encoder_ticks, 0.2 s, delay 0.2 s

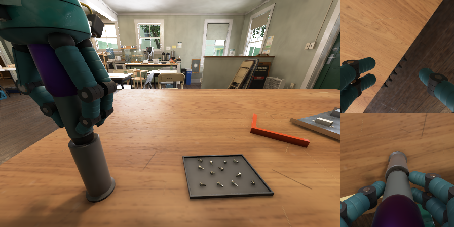R joints 119 19 -76 99 -86 87 26, 342 128 147, 1 0 -100, -18 -98 0, 27, tips 0 -22 146, 12 22 147, -12 20 147. L joints 122 85 -81 95 -71 99 157, 500 328 291, 0 -1 -100, -50 87 0, 54, tips 0 36 146, 12 -35 147, -12 -35 147. Torso joints 415. Base. Head 0 24. Camera 193 0 220, 91 0 -41, 0 -100 0
3397,2259,1181,3177,1072,3040,2345,27,0,-22,146,12,22,147,-12,20,147,3438,3020,1122,3127,1242,3169,3838,54,0,36,146,12,-35,147,-12,-35,147,415,0,0,2048,2048,2322

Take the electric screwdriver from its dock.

3396,2259,1181,3177,1072,3040,2346,5,0,12,128,12,-5,136,-12,-8,135,3438,3020,1122,3127,1242,3169,3838,54,0,36,146,12,-35,147,-12,-35,147,415,0,0,2048,2048,2323
